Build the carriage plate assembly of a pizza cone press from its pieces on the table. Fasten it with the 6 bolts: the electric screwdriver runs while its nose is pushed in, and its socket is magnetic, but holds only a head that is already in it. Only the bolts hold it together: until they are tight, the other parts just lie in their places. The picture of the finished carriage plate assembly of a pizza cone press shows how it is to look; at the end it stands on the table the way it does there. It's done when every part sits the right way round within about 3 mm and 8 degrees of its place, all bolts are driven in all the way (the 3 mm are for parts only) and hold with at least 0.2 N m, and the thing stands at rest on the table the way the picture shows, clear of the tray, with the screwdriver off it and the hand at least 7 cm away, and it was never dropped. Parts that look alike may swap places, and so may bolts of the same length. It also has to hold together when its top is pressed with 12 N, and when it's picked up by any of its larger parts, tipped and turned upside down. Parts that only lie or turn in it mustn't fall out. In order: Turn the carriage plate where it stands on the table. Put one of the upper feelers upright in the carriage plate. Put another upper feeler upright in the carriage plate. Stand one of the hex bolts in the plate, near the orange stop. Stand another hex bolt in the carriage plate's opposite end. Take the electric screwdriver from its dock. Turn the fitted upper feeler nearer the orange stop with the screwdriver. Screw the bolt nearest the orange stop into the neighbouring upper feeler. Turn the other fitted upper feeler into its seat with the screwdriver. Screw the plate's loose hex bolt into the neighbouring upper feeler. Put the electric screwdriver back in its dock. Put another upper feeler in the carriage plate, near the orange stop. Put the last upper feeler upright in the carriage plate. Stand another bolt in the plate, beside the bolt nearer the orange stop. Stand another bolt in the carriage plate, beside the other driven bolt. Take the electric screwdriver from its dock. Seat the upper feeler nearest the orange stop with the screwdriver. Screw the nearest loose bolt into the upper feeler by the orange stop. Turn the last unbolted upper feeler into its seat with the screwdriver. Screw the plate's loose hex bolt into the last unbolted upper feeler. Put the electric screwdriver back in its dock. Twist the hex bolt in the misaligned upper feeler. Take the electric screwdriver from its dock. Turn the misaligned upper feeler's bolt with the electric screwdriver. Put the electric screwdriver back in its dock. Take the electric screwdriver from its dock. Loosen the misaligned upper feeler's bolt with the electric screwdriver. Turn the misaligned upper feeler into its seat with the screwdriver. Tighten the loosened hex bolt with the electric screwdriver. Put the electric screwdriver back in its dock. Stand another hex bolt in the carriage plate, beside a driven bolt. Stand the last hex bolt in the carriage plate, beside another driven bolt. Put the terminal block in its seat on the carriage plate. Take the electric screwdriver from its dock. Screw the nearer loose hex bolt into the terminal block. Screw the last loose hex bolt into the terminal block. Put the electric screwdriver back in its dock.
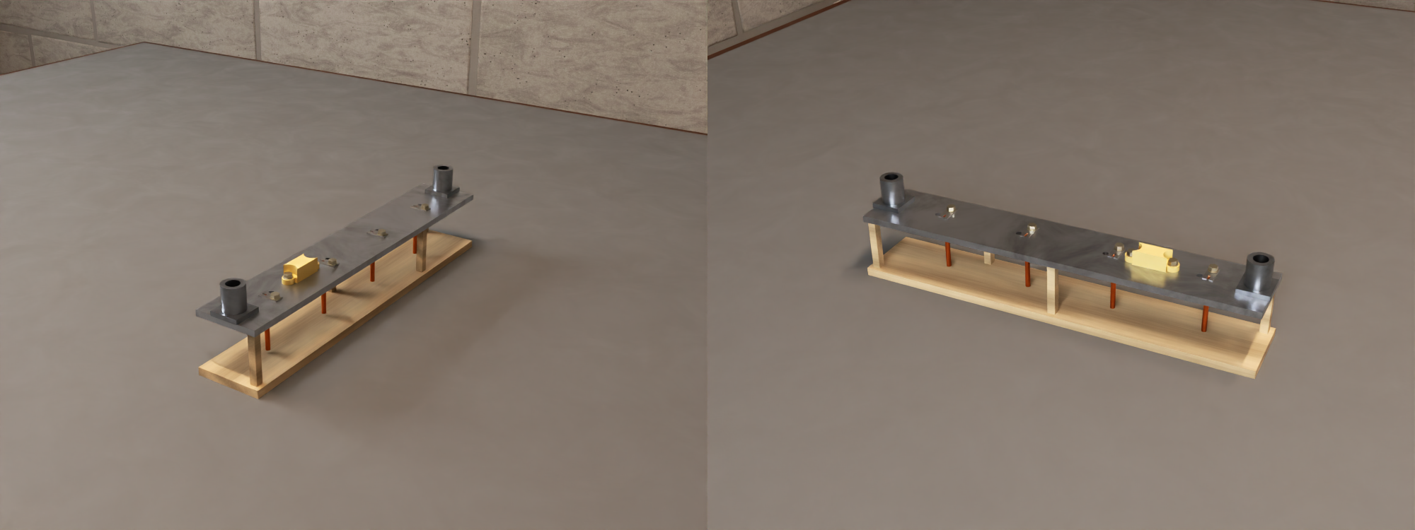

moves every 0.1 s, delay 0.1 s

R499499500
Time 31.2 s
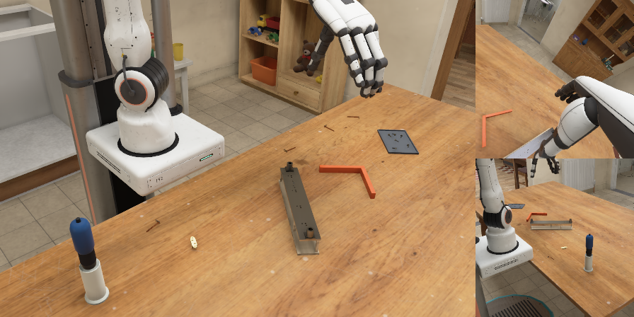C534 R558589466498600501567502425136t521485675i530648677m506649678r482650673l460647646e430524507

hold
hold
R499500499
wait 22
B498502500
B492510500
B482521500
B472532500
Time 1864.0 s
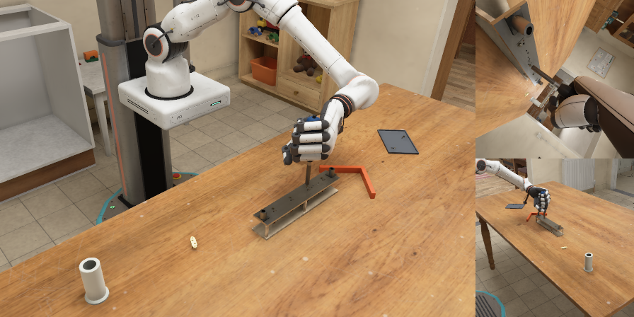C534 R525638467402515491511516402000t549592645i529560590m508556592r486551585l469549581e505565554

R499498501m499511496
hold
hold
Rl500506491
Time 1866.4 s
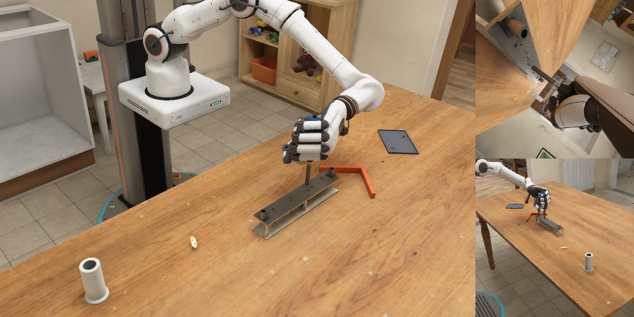C534 R525637469401515497505515401000t549592645i529559590m508555591r486551585l469549581e506568553

R500501501
Rm500511496
hold
hold
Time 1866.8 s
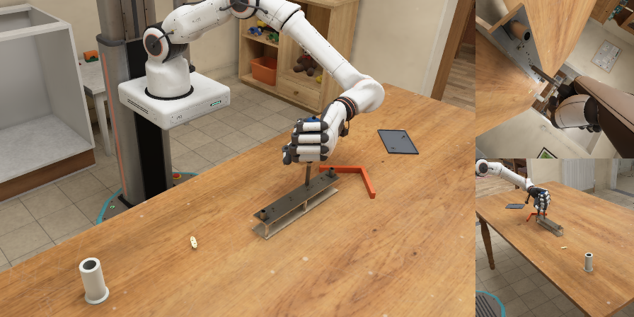C534 R525638469401515497505515401000t549592645i529559590m508556591r486551585l469549581e507568553

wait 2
R499499499
R498499499499500500500
hold
R499500500m499511496
hold
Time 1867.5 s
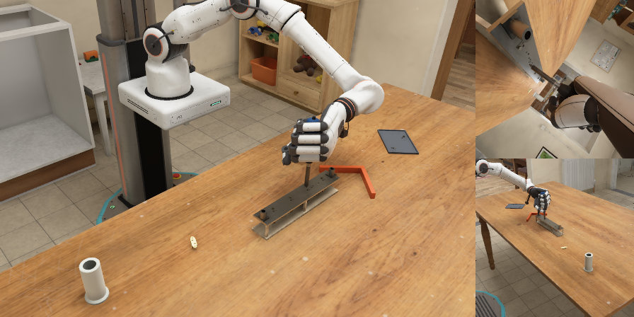C534 R524638469401514497505515401000t549592645i529559590m508556591r486551585l469549581e507569553

R499500500
R499500500
Rr499511496
R499500501
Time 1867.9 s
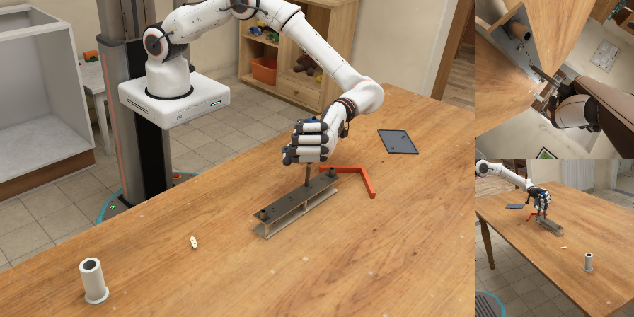C534 R525639469401515497505515401000t549592645i529559590m508555591r486551585l469549581e507569553

hold
hold
R498499500
hold
hold
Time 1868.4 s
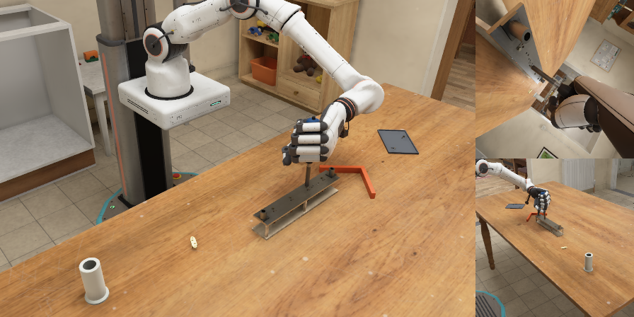C534 R524639469401515497505514401000t549592645i529559590m508556591r486551585l469549581e507569553

hold
R499499499i499500496
R499499500
hold
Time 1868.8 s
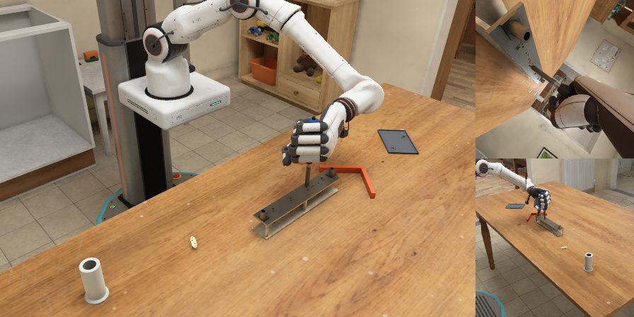C534 R524639468401515497505515401000t549592645i529559590m508556591r486551585l469549581e507569553

R499499499500497500500
R499499497500494500500r499510495
R498499497500493500500
R498499497500493500500
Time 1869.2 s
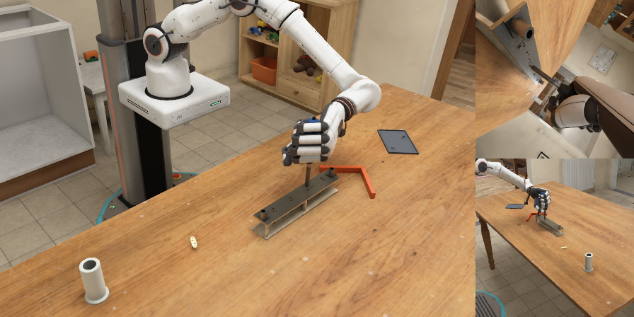C534 R525639468401515493509515402000t549592645i529559590m508556591r486551585l469549581e506567553

R499499497500493499500
R499499497500493499500
R499499497500493500500i500500496r498510496
R499499496500493500500
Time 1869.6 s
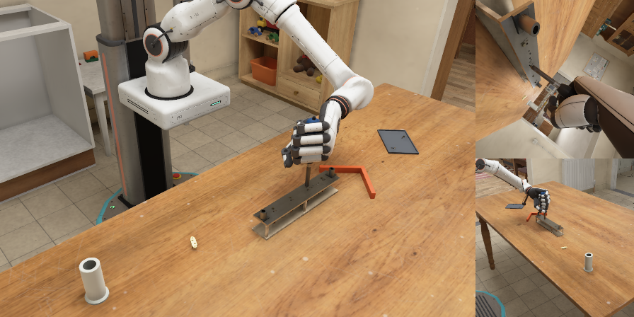C534 R525639465403515482521515403000t549592645i529559590m508555591r487551585l469549581e504563555

R499499498500495499500
hold
R499499500
hold
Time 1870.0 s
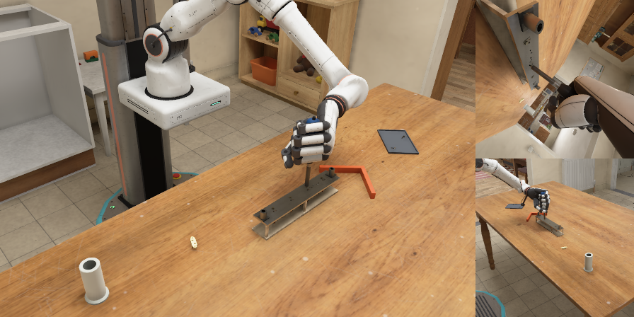C534 R525639464404515476526515405000t549592645i529559590m508555591r486551585l469549581e502560556

hold
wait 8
Rl501507491
R499499502500503500500m500511496
R498499506501510500500
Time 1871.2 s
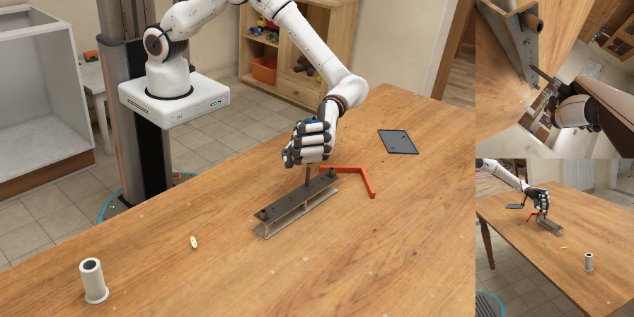C534 R525639464404515476526515405000t549592645i529559590m508555591r486551585l469549581e502560556

R498500508501513499500
R499499505500509500500r499510496
R499498501500503500500l500506492
R499499499
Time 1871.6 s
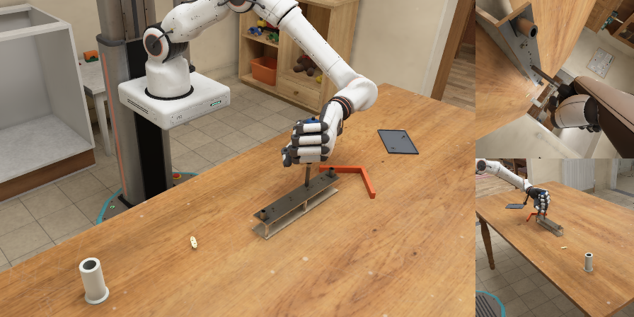C534 R524639467402516489513515402000t549592645i529559590m508556591r486551585l469549581e505565554

R500498499
R500499501
R499500501m499511496
R498501501
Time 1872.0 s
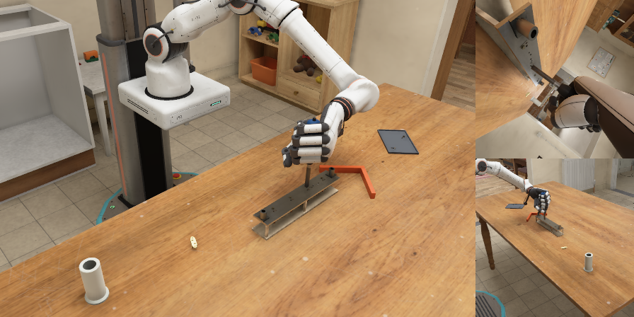C534 R525639467402514490512516402000t549592645i529559590m508556592r486551585l469549581e505566554

R498501501
R498500501
Rl500506491
R498499500
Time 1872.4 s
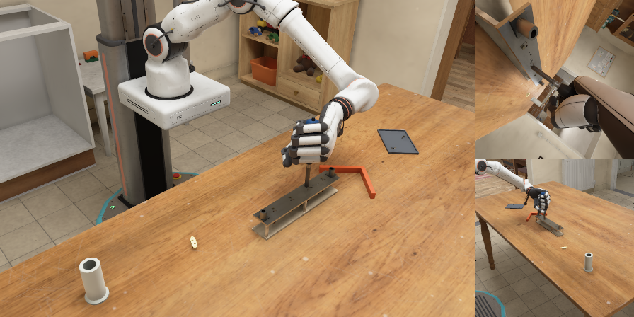C534 R524639467402516490512515402000t549592645i529559590m508556592r486551585l469549581e505565554

R498499499
R499499499
hold
hold
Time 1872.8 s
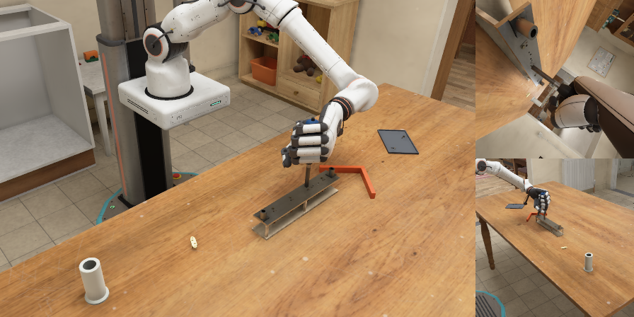C534 R524639467402516490512515402000t549592645i529559590m508556592r486551585l469549581e505565554

R499499500500499500500r499510495
R499499499500497500500
R499499497500494500500
R499499497500493500500r498510495
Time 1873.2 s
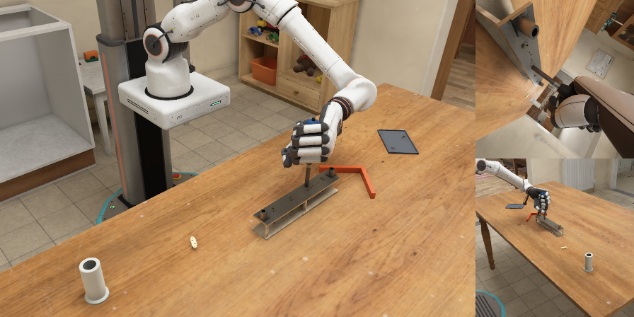C534 R524639467402515488515516402000t549592645i529559590m508556591r487551585l469549581e505565554

R499500497500493500500
R499499497500494500500
R499499498500496499500
hold
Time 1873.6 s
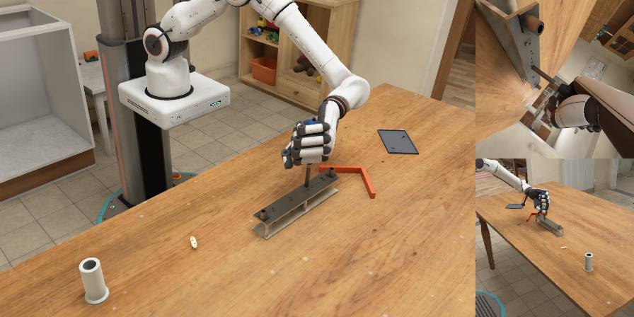C534 R525639465404515478524516404000t549592645i529559590m508556591r486551585l469549581e503561556

R499499500500499500500
hold
hold
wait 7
Rl501506490
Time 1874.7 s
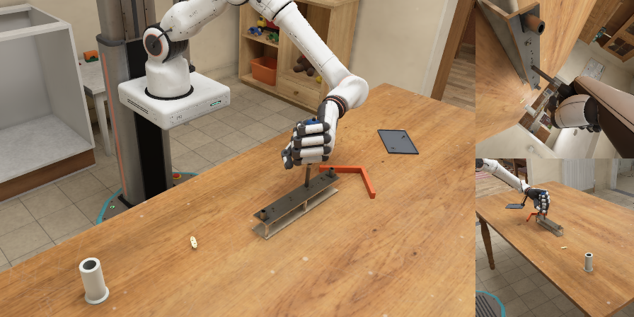C534 R525639464404515477526516405000t549592645i529559590m508556591r486551585l469549581e502560556

Rr499510496
hold
R499499498500496500500
R499499495499489499500
R500499493499485499500
R501499491499484499500
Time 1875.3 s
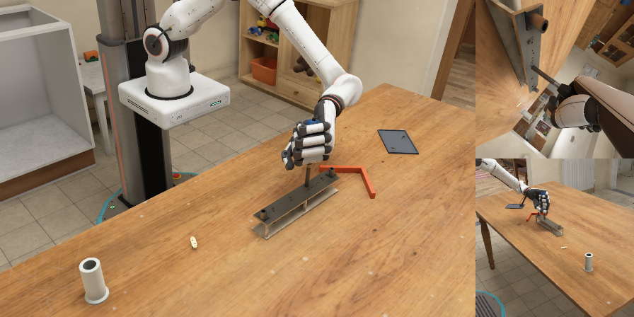C534 R525639462407515466536515408000t549592645i529559590m508556591r486551585l469549580e501557557

R501499491500483499500
R501499491500483499500l500506491
R502498491500483499500
R503499492500483499500
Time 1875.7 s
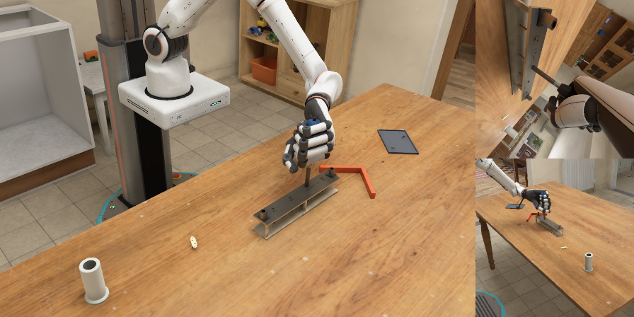C534 R528639457418515444557515419000t549592645i529559590m508555591r486551585l469549580e495550560

R503498492500483499500
R504499492500483499500
R504499493500483499500
R504499493500483499500
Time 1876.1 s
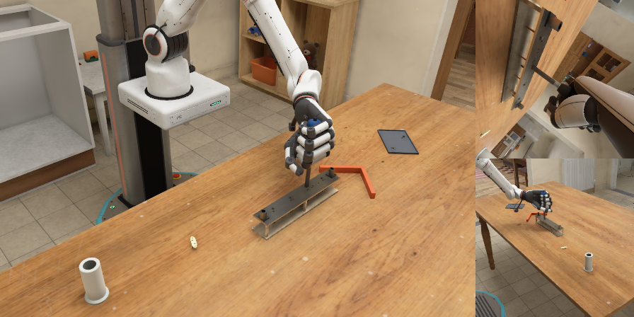C534 R531639453435514426576515436000t549592645i529559590m508555591r486551585l469549580e488544561

R505499493500483499500
R506499494500483499500
R506498494500483499500
R507498495500483499500
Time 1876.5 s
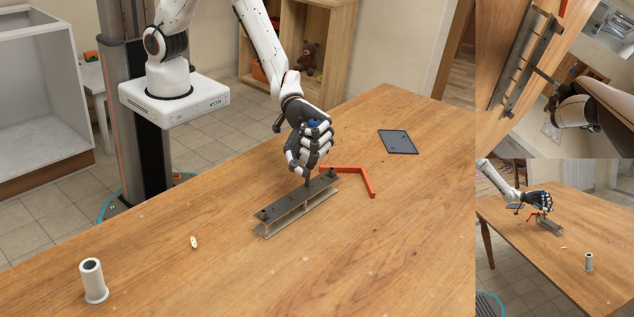C534 R536639450455514412589515457000t549592645i529559590m508555591r486551585l469549580e482540561

R507499495500483499500
R507499495501482499500
R507499496501483499500
R508498497500483499500
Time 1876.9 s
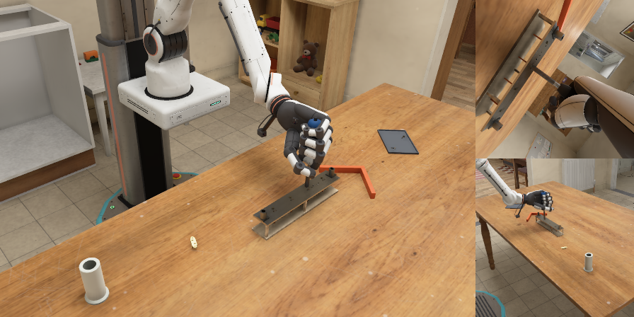C534 R541639448479514403597515481000t549592645i529559590m508555591r486551585l469548580e475538560

R508498498500483499500
R508499498501483499500
R506499498501486499500l500507492
R502499499
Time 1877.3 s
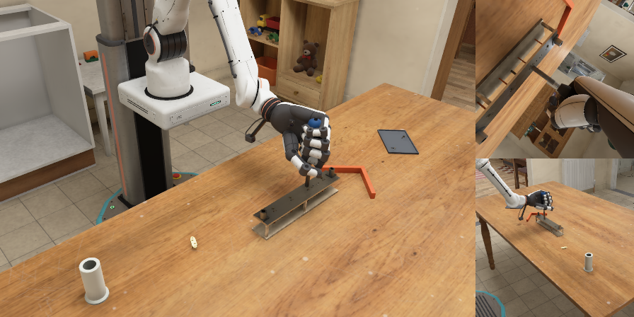C534 R546639448503514401599515505000t549592645i529559590m508555591r486551585l469549580e471537556

hold
hold
Rm500511496
R501499500500497500500
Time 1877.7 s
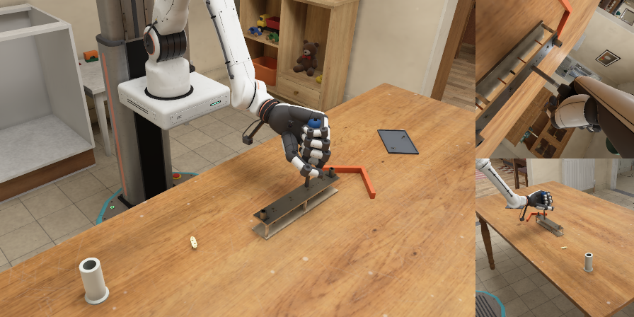C534 R546639447506514401599514508000t549592645i529559590m508556592r486551585l469549581e470537555

R505499500500491501500r498510496
R509499500500485501500
R509499500500482500500
R509499501500482500500l501506491
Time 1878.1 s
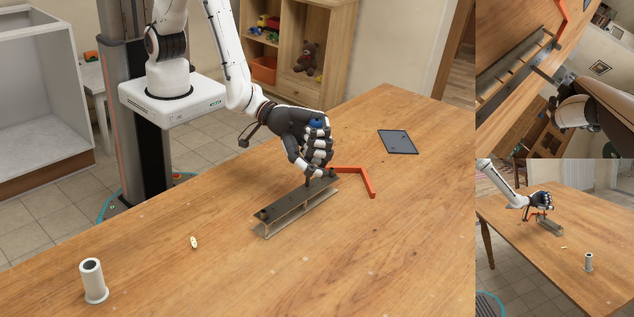C534 R550639448522514403596515524000t549592645i529559590m508556592r486551585l469549581e468538553

R509498502500482500500
R509498503500482500500
R508499503500482499500m499511496
R508499503501482500500
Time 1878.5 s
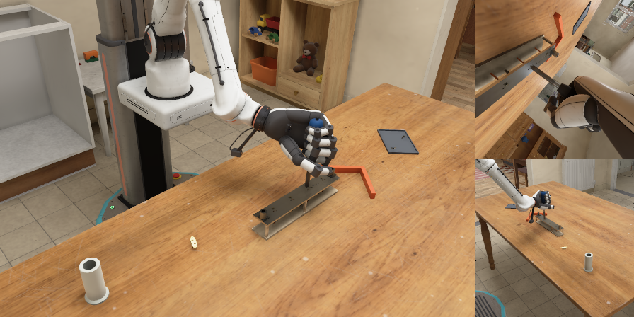C534 R555639450546514412586516548000t549592645i529559590m508556592r486551585l469549581e465540547

R508499504501482500500l500506490
R509499505500482500500r499510495
R508498506500482500500
R508498506500482500500
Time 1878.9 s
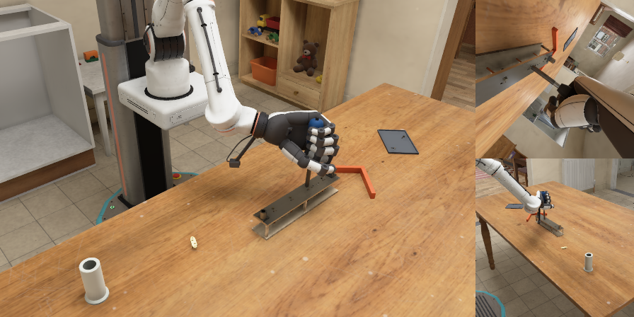C534 R560639453568514428571516569000t549592645i529559590m508555591r486551585l469549581e464545540

R507499507500482499500
R507499508500482499500
R506499508500482500500
R506499508500482500500
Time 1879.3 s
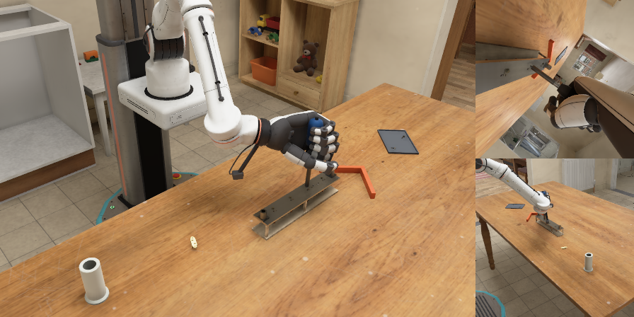C534 R564639457584514448550516585000t549592645i529559590m508555591r486551585l469549581e465551533

R506498508500482499500
R505498509500482499500
R504499510500482499500
R504499510500482500500
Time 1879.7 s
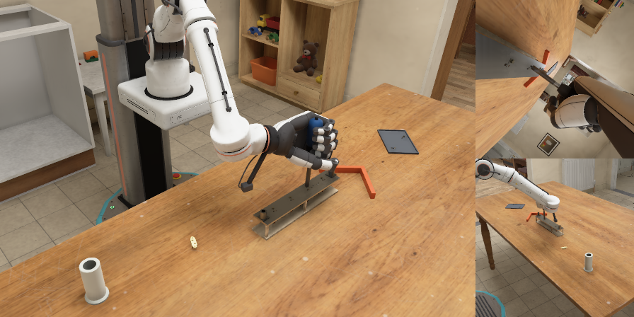C534 R566639462595514473525515596000t549592645i529559590m508555591r486551584l469549581e467560526

R504499510500483500500
R503499511500482499500r498510496
R502498511500482499500
R502499510500485499500
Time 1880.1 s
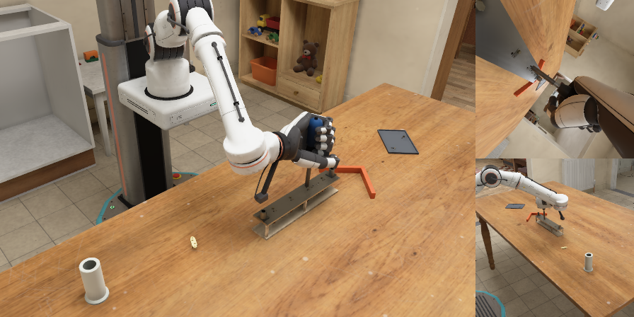C534 R567639468599514499498515599000t549592645i529559590m508555591r486551585l469549581e470572520

R501499506500492499500
hold
hold
hold
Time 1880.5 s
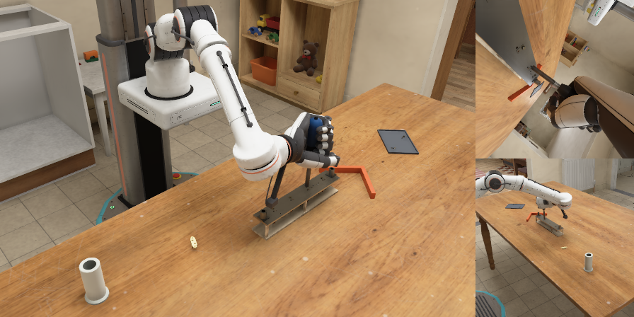C534 R567639470599514510488516598000t549592645i529559590m508555591r486551585l469549581e473579517

hold
hold
hold
Ri499501496
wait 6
R500498501i500500496
R499497500r499511496
R499496499
R499495499
